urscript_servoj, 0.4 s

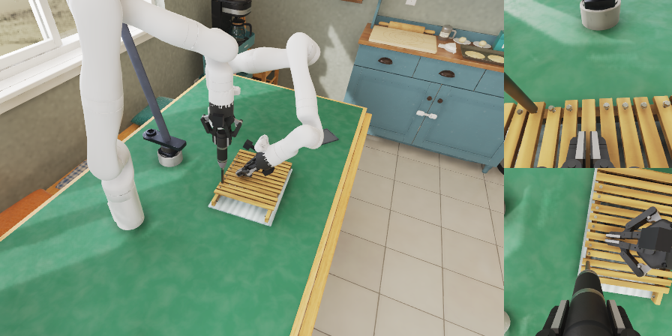R joints 20 11 -35 106 8 65 46, 285 -67 258, 1 -1 -100, 97 24 0, 36. L joints 11 65 -39 78 1 77 137, 334 -1 71, -70 -12 -70, -8 99 -10, 4. Camera 678 -801 889, -26 69 -67, 92 40 5
servoj([0.3545, 0.1947, -0.6039, 1.8529, 0.1317, 1.1322, 0.8074]) # right
rq_move(148) # right
servoj([0.1959, 1.1263, -0.6804, 1.3563, 0.0132, 1.3402, 2.3858]) # left
rq_move(244) # left

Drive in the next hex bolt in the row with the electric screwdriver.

rq_move(178) # right
servoj([0.1954, 1.1320, -0.6775, 1.3637, 0.0178, 1.3239, 2.3891]) # left
rq_move(234) # left
